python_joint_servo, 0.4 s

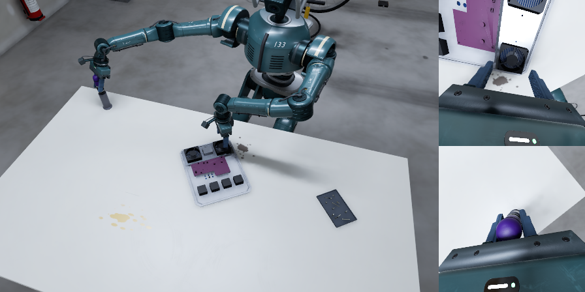R joints 74 60 -63 34 -98 67 163, 555 -663 138, 40 -9 -91, -21 -98 0, 32. L joints 92 12 -106 91 -89 75 42, 435 -2 88, 1 0 -100, -60 -80 -1, 75. Torso joints 357. Base. Camera 1160 492 1136, -51 -36 -78, -58 82 0
right.servo_j([1.287, 1.049, -1.107, 0.599, -1.710, 1.171, 2.845])
right.gripper.move(0.032)
left.servo_j([1.604, 0.216, -1.848, 1.596, -1.556, 1.305, 0.736])
left.gripper.move(0.075)
torso.move(0.357)
base.move(0.000, 0.000, 0.000)

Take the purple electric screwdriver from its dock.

right.servo_j([1.318, 1.060, -1.109, 0.618, -1.724, 1.202, 2.858])
right.gripper.move(0.000)
left.servo_j([1.614, 0.336, -1.865, 1.697, -1.576, 1.294, 0.792])
left.gripper.move(0.032)
